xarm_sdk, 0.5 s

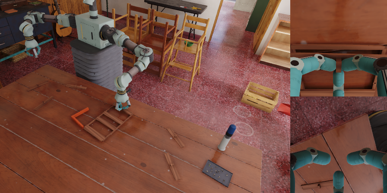R 415 -328 140, 0 0 -100, -69 72 0, 30, tips 0 -23 133, 20 11 133, -20 11 132. L 356 573 27, -1 1 -100, -50 86 1, 8, tips 0 12 133, 11 -6 133, -9 -6 133. Base. Camera 1140 1224 997, -66 -39 -64, -57 82 8
right.set_servo_cartesian([414.5, -328.4, 139.8, 179.8, 0.1, -136.0])
right.set_gripper_position(177)
right.move_thumb(0.0, -22.9, 132.8)
right.move_index(19.8, 11.4, 132.6)
right.move_middle(-19.8, 11.3, 132.5)
left.set_servo_cartesian([356.2, 573.1, 27.2, 179.2, -0.1, -149.8])
left.set_gripper_position(46)
left.move_thumb(0.0, 12.1, 132.8)
left.move_index(10.7, -6.2, 132.7)
left.move_middle(-9.4, -5.6, 132.9)
base.move(0.0, 0.0, 0.0)

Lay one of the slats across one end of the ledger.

right.set_servo_cartesian([414.8, -328.3, 139.7, 179.7, 0.3, -136.1])
right.set_gripper_position(176)
right.move_thumb(0.0, -22.7, 132.8)
right.move_index(19.5, 11.4, 132.6)
right.move_middle(-20.3, 11.1, 132.9)
left.set_servo_cartesian([356.8, 573.6, 11.8, 178.4, -0.4, -149.0])
left.set_gripper_position(0)
left.move_thumb(0.0, 9.6, 131.5)
left.move_index(8.3, -3.3, 130.6)
left.move_middle(-8.4, -4.8, 132.5)
base.move(0.0, -0.1, 0.0)
